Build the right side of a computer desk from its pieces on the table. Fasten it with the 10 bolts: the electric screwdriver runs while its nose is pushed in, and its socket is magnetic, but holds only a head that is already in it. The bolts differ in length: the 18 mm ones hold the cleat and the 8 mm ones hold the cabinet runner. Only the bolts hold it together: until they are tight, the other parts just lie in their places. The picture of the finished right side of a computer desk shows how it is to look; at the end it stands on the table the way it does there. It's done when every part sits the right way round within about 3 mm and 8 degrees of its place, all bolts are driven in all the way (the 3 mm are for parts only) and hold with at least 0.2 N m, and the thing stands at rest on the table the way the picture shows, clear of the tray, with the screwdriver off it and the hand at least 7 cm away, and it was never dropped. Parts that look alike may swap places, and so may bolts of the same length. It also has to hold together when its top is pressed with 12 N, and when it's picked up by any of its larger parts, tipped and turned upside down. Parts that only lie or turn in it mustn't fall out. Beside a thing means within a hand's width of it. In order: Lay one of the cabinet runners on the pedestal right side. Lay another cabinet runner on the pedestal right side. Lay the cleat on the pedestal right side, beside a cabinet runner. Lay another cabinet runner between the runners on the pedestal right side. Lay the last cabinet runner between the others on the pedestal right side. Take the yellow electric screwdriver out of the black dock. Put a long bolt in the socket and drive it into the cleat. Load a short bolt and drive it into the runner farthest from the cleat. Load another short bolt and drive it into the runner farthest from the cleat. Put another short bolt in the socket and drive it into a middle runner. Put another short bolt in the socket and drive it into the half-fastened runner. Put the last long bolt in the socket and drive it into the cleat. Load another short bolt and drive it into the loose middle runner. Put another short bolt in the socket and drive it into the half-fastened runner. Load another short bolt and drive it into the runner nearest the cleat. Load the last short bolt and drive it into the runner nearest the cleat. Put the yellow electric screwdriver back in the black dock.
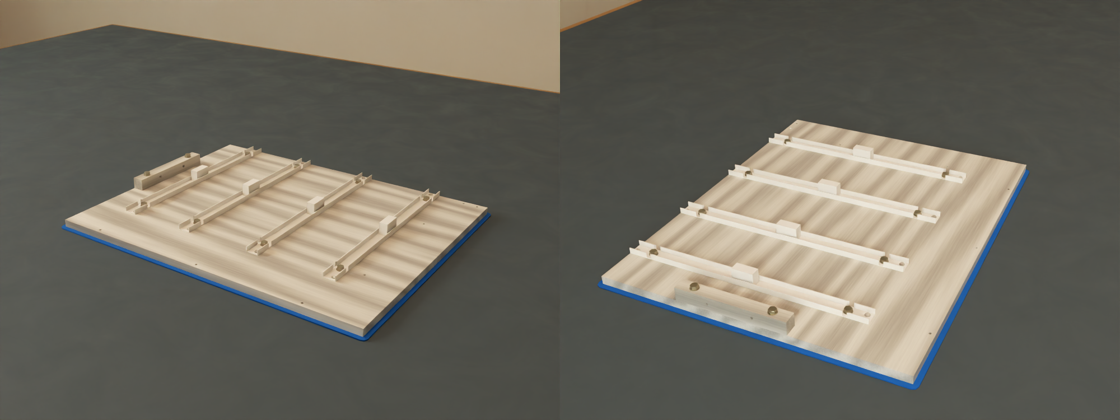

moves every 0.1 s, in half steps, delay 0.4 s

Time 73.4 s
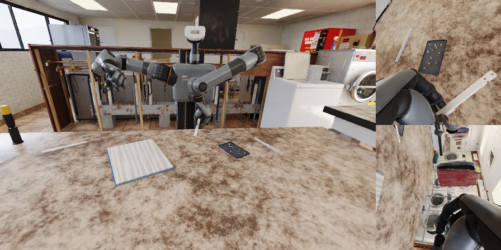C522 R421538436483557419597493475000t519538603i524551602m506544572r487541564e389515563 L516587473460590517411457515007t517467623i524443625m506443624r486457556e592501494

R549518495477476551500 L497480483514498531500
R550518498480474550500 L498480481513500533500
R551520500483470549500 L498482481513500533500
R550518502484468550500 L497482483513498533500
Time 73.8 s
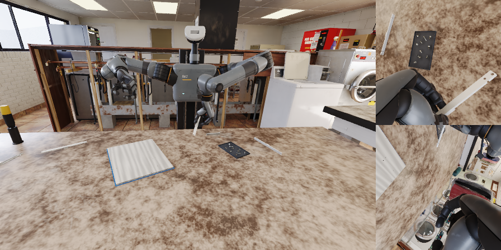C522 R432541432482531407596527490011t517528608i526565609m506544575r487541566e388513558 L516582469439575525424435509007t517467623i524443625m506443624r486457556e603507498

R551518505485466548500 L497480483513498533500
R552516507489462546500 L498480481513500533500e520528510
R554512508494458544500 L498482481513500533500
R554510508496456540500 L498482481513498533500
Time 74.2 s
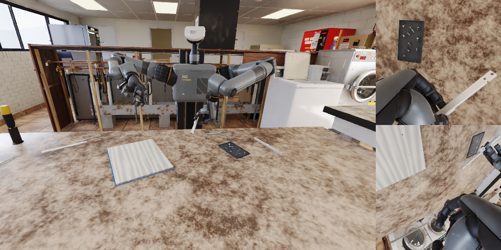C522 R443544431494511401579561502011t517528607i526565609m506544575r487541566e388511552 L514577465423555531442418501007t517467623i524443625m506443624r486457556e609515500

R556508509499454539500 L498482481513498533500
R555506511502450537500 L497482483513500533500
R554504513507448532500 L494482484513500533500
R555504515511446528500 L494484484513498533500
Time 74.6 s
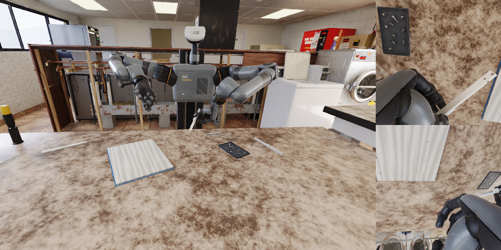C522 R455546433518505402554583514011t517528607i526565609m506544575r487541566e388510547 L514573461413534535461408493007t517467623i524443625m506443624r486457556e612520501

R558504517515446523500 L494484484513498533500
R561506516517446519500 L494482484513498533500
R564510515522446515500 L494482484511498532500
R566516514526448510500e538482412 L496484485511498532500i500507498
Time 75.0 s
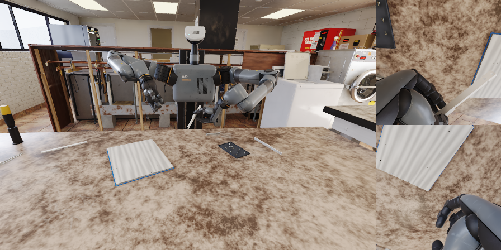C522 R470549436554518418517593531011t517528607i526565609m506544575r487541566e389508535 L512567457407505536488402482007t517467623i524443625m506443624r486457556e614531502

R565520509523458507500 L496486485511500528500
R560522500517470506500 L497488488509500522500t502487496
R552522494510484503500 L497490492507498517500
R540518491 L497492496503498512500
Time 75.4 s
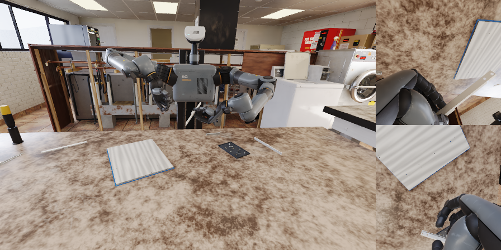C522 R485551441579537451488588546011t517528607i526565609m506544575r487541566e395504517 L511563454409479535512404474007t517467623i524443625m506443624r486457556e613540502

R524510492 L498494499501500507500
R509504495500500500500 L500498500501500503500
L500500500
hold
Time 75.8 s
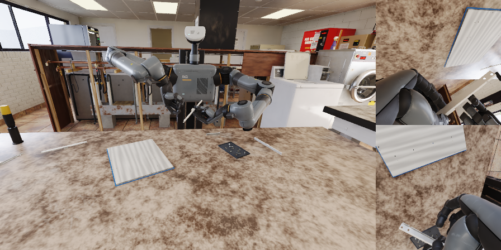C522 R498556442585544472475581552011t517528607i526565609m506544575r487541566e403504504 L511560451413462532527409468007t517467623i524443625m506443624r486457556e611545501

hold
hold
hold
hold
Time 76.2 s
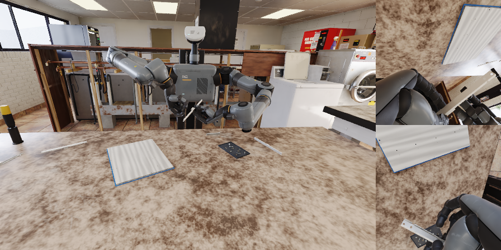C522 R500557441585544472475581552011t517528607i526565609m506544575r487541566e404504503 L511559451414461532529410468007t517467623i524443625m506443624r486457556e611545501

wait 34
Lm500505498
hold
hold
Lt501488496
hold
hold
hold
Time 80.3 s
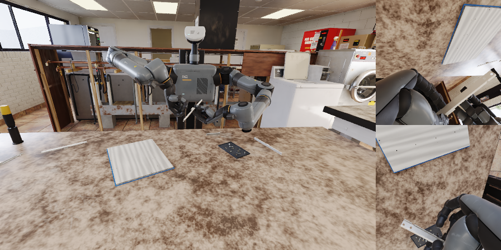C522 R499557441585544472475581552011t517528607i526565609m506544575r487541566e404504503 L511559451414461532529410468007t517466623i524443625m506443625r486457556e611545501

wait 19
Li499508497
hold
hold
hold
hold
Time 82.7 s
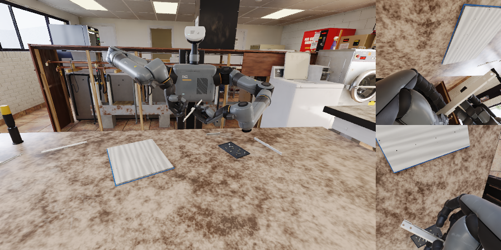C522 R499557441585544472475581552011t517528607i526565609m506544575r487541566e404504503 L511559451414461532529410468007t517466623i524443625m506443625r486457556e611545501

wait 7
Lt502488496
hold
hold
hold
hold
hold
hold
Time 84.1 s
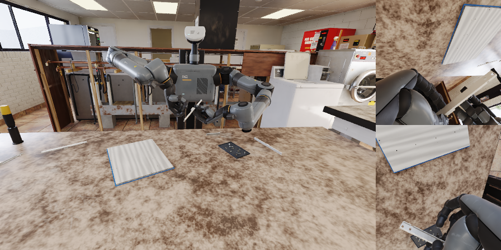C522 R499557441585544472475581552011t517528607i526565609m506544575r487541566e404504503 L511559451414461532529410468007t517467623i524443625m506443625r486457556e611545501

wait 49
Lm500506497
hold
hold
Lm500505498
hold
hold
hold
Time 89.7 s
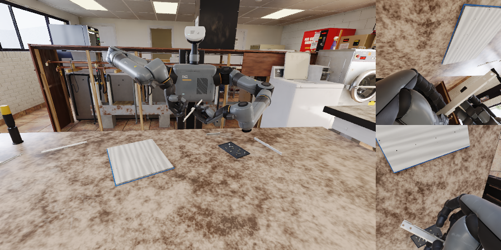C522 R499557441585544472475581552011t517528607i526565609m506544575r487541566e404504503 L511559451414461532529410468007t517467623i524443625m506443624r486457556e611545501

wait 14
Lt501488496
hold
hold
hold
hold
hold
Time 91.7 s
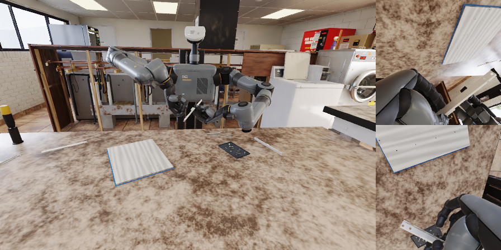C522 R499557441585544472475581552011t517528607i526565609m506544575r487541566e404504503 L511559451414461532529410468007t517467623i524443625m506443624r486457556e611545501

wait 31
Lm500506497
hold
hold
Lt502488497
Lm500505498
hold
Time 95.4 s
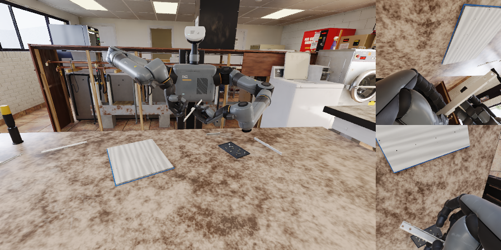C522 R499557441585544472475581552011t517528607i526565609m506544575r487541566e404504503 L511559451414461532529410468007t517467623i524443625m506443624r486457556e611545501

L503502499
R499498502 L515506496
R496496503 L526514497497500492500
R496496505 L525524508489502472500e516462503
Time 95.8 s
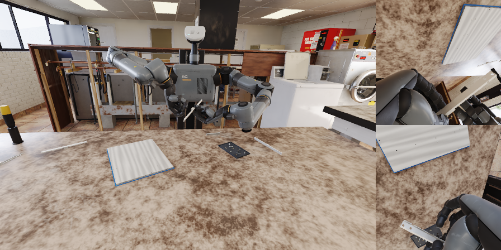C522 R499557441585544472475581552011t517528607i526565609m506544575r487541566e404504503 L511559451414461532529410468007t517467623i524443625m506443624r486457556e611545501

R496496505 L518528518483502456500
R491494505 L513528524481502448500
R488494506 L507528528479502443500
R487496505 L506528529477502442500
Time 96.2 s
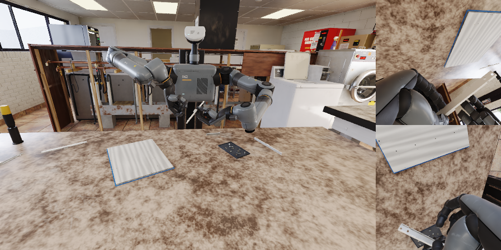C522 R499557441585545472475581552011t517528607i526565609m506544575r487541566e403504504 L515563451411470534520407471007t517467623i524443625m506443624r486457556e613542502

R488494503e495492511 L504528529476502444500
R489494504 L499528530478504445500
R491494505 L495526529479504443500
R489496504 L494526530479502443500e458432482
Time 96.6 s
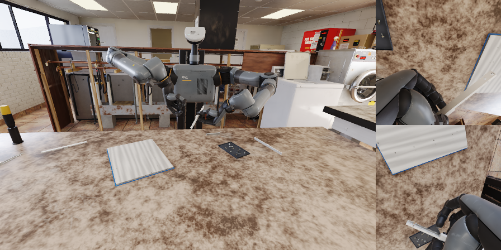C522 R497556442585544472475581552011t517528607i526565609m506544575r487541566e402504506 L517571457408513536480403486007t517467623i524443625m506443624r486457556e615528503

R489496504 L494526530478502445500
R491494505 L495526533476502444500
R491494505 L497526534476502444500
R489494504 L497528534476502444500
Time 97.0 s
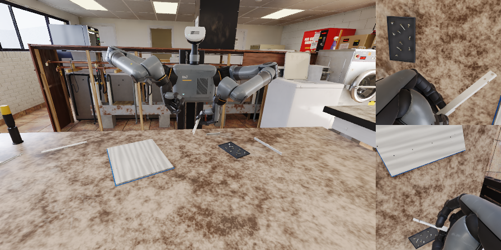C522 R495555443585544472475581552011t517528607i526565609m506544575r487541566e401503507 L517577462420551533446416500007t517467623i524443625m506443624r486457556e611518501

R487494505 L495532533476502444500
R487494505 L495534533476502444500
R488494503 L497540534478502445500
R489494504 L496550531478502449500e373500483
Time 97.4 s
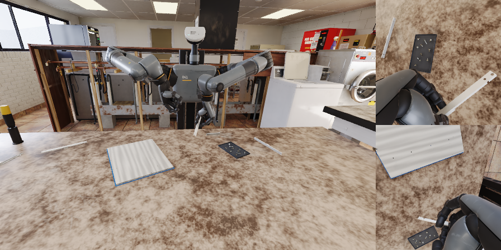C522 R492553444585544472475581552011t517528607i526565609m506544575r487541566e400504510 L517585470454587519414451514007t517467623i524443625m506443624r486457556e594502495

R491494505 L496558527481502457500
R491494505 L498558519489502472500
R492494503 L499552511494500486500
R495494502 L501548507
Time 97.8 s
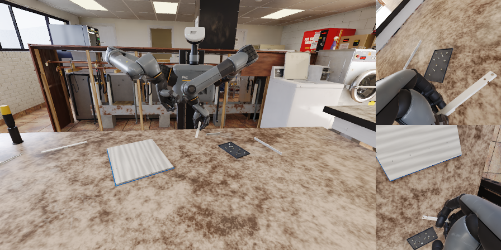C522 R489552445585544472475581552011t517528607i526565609m506544575r487541566e398504512 L518595476493600503402493521007t517467623i524443625m506443624r486457556e568499490

R497496501 L501544503
R497498501 L500536500
R496498500 L500528500
R497498501 L500516500
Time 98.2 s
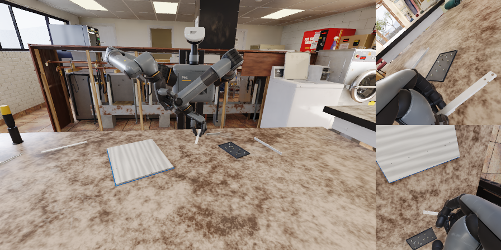C522 R487551445585544472475581552011t517528607i526565609m506544575r487541566e397504514 L518607479508600497403508521007t517467623i524443625m506443624r486457556e555506488

hold
hold
hold
hold
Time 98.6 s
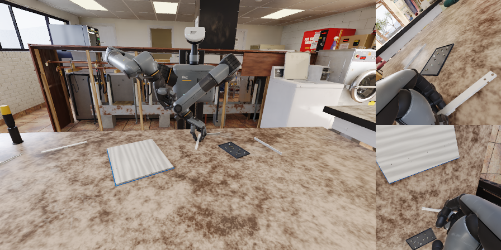C522 R487551445585544472475581552011t517528607i526565609m506544575r487541566e397504514 L518613479507600497403508521007t517467623i524443625m506443624r486457556e554510487

hold
L500502500
L500506500
L500506500
L498504499
L500500500t501488496
hold
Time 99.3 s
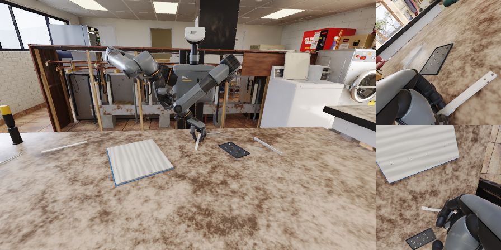C522 R487551446585544472475581552011t517528607i526565609m506544575r487541566e397504514 L518613479507600497403508521007t517467623i524443625m506443624r486457556e554510487

hold
hold
hold
hold
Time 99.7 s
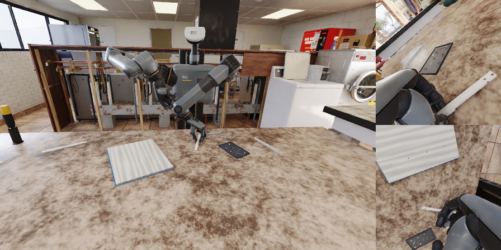C522 R487551446585544472475581552011t517528607i526565609m506544575r487541566e397504514 L518614479507600497403508521007t517467623i524443625m506443624r486457556e554511487

Lt501490497i500506498m500504498
Lt501496499i500502499m500502499
Lt500501500i500499500m500499500
Lt500501500i500499500m500499500
Lt500502500i500499500m500498500
Li500499500
hold
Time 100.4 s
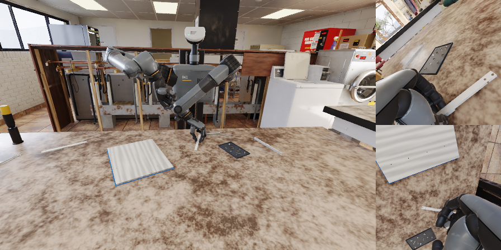C522 R487551446585544472475581552011t517528607i526565609m506544575r487541566e397504514 L518614479507600497403508521008t517467623i524443625m506443624r486457556e554511487

L498500499t500508500i501491500m500492500r500501503
L499498497t500510500m500491500r500502506
L500496500t500510500m500493500r500503507
L502494501t500505500r500501506
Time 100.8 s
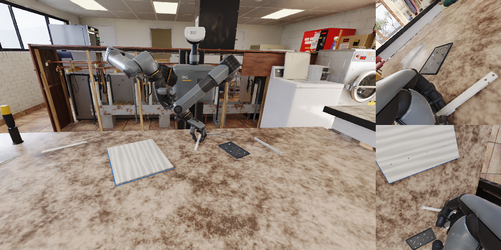C522 R487551446585544472475581552011t517528607i526565609m506544575r487541566e397504514 L518614479507600497403508521012t517469623i525441625m506441625r486457556e554511487

Lt500498500r500500504
Lt500496500r500500503
Lr500500502
hold
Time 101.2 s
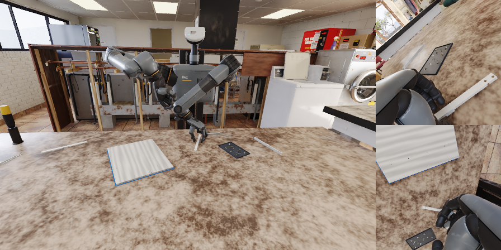C522 R487551446585544472475581552011t517528607i526565609m506544575r487541566e397504514 L518613479507600497403508521030t517479623i525432625m506432625r487460563e554510487

hold
L500494500
L499480502
L502470510502500501500
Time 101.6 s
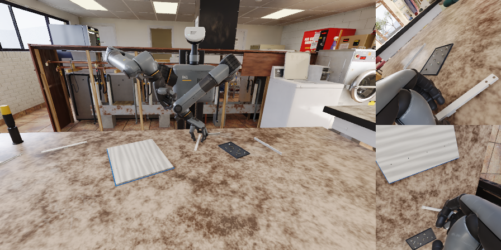C522 R487551446585544472475581552011t517528607i526565609m506544575r487541566e397504514 L518613479507600497403508521027t517475623i525432625m506432625r487460567e554510487

L507474528504498506500
L511484541505498509500
L511492541503498508500
L508498530504498506500
L504500515
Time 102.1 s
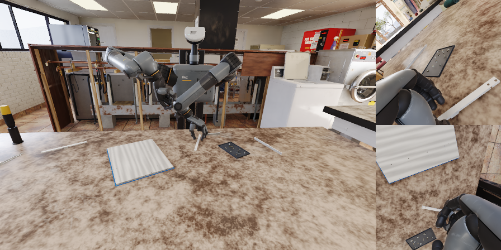C522 R487551446585544472475581552011t517528607i526565609m506544575r487541566e397504514 L518609480506600498402507521027t517475623i525432625m506432625r487460567e557507488

hold
hold
hold
hold
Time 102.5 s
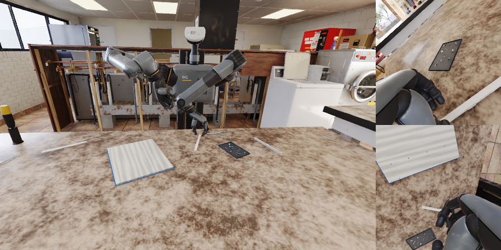C522 R487550446585544472475581552011t517528607i526565609m506544575r487541566e397504514 L520607488501600500402501520027t517475623i525432625m506432625r487460567e560505488

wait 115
L499506502
L500516504499502502500
L503522504
L504524502502502501500
L500522500
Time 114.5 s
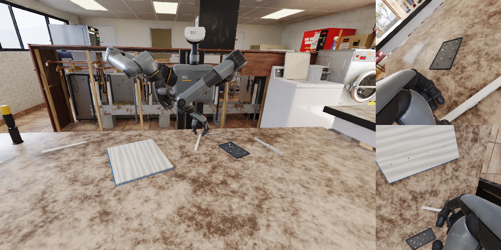C522 R487551446585544472475581552011t517528607i526565609m506544575r487541566e397504514 L520607488501600501402500520027t517475623i525432625m506432625r487460567e560505488

L499516502
L499510502
hold
hold
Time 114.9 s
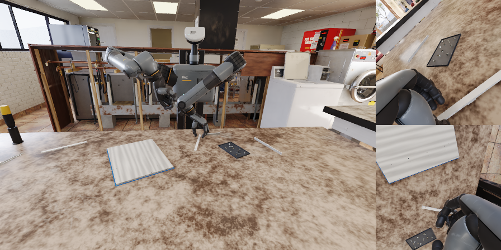C522 R487551446585544472475581552011t517528607i526565609m506544575r487541566e397504514 L520612489500600501402499521027t517475623i525432625m506432625r487460567e559509487

Li500500499
hold
Lt500497501i499506500m500504500
Lt500496500i500504500m500505500
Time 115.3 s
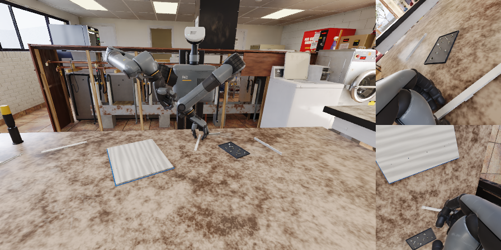C522 R487551446585544472475581552011t517528607i526565609m506544575r487541566e397504514 L520614489500600501402499521027t517475623i525432625m506432625r487460567e559509487

Lt500496500i500505500m500505500
Lt500495500i499505500m500505500
Lm500505500
Lt500496500i499505500m500505500
Lt500495500i499506500m500505500
Lt500497500i499506500m500506500
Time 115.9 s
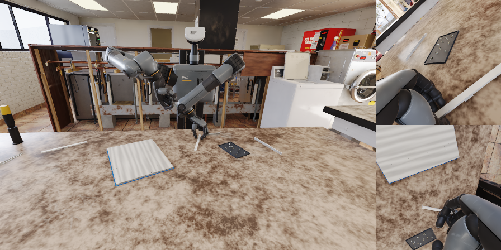C522 R487551446585544472475581552011t517528607i526565609m506544575r487541566e397504514 L520614489500600501402499521018t517471623i525437625m506437625r487460567e559509487

Lt500498499i500502499m500501499
Lt501492498i500504498m500502498r500500499
Lt501486496i500505497m500504497r500500497
Lt501485495i500506497m500506497
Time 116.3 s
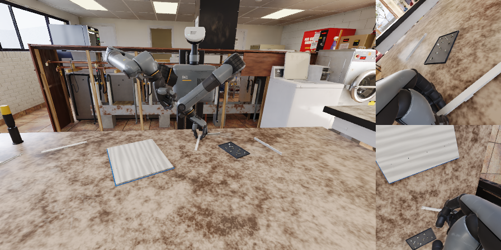C522 R487551446585544472475581552011t517528607i526565609m506544575r487541566e397504514 L520614489500600501402499521009t517468624i524443626m506443625r487460567e559509487

Li499508497m500507497r500500497
Lr500500497
Lr500500497
Lr500500497
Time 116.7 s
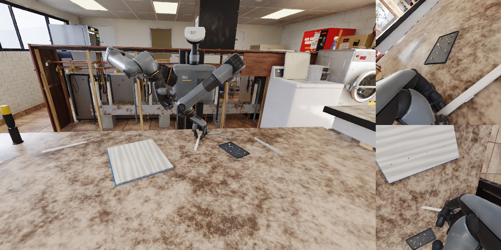C522 R487551446585544472475581552011t517528607i526565609m506544575r487541566e397504514 L520614489500600501402499521008t517467624i524443625m506443625r487460565e559509487

Lt502486496r500500497
hold
Lr500499498
hold
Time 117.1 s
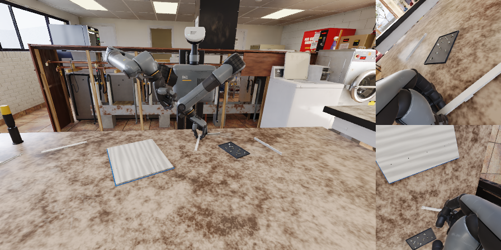C522 R487551446585544472475581552011t517528607i526565609m506544575r487541566e397504514 L520614489500600501402499521007t517467623i524443625m506443624r487460561e559509487

Lr500499499
Lr500499499
Lr500499499
Lr500499499
hold
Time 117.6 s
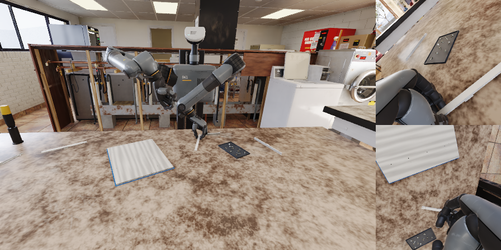C522 R487551446585544472475581552011t517528607i526565609m506544575r487541566e397504514 L520614489500600501402499521007t517467623i524443625m506443624r487458557e559509487

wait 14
Lm500506498
hold
hold
Lm500506497
hold
hold
hold
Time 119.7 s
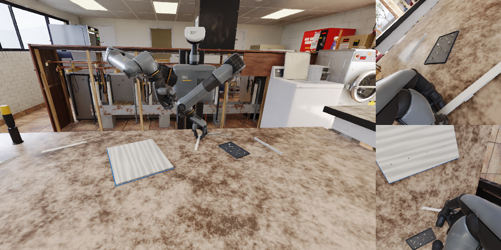C522 R487551446585544472475581552011t517528607i526565609m506544575r487541566e397504514 L520614489500600501402499521007t517467623i524443625m506443625r486457556e559509487

Lt502486496
hold
hold
hold
